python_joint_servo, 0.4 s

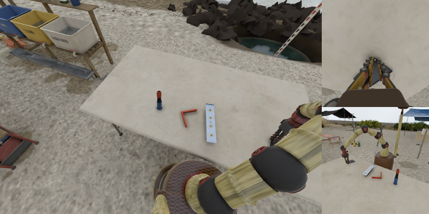R joints 49 41 15 78 -17 52 -55, 414 -535 36, -24 -7 -97, 30 -95 0, 14. Torso joints 141. Base. Camera 45 196 859, 52 9 -85, 16 -99 0
arm.servo_j([0.850, 0.721, 0.264, 1.369, -0.299, 0.916, -0.959])
arm.gripper.move(0.014)
torso.move(0.141)
base.move(0.000, 0.000, 0.000)

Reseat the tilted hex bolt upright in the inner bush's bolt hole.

arm.servo_j([0.759, 0.838, 0.236, 1.252, -0.500, 1.144, -0.760])
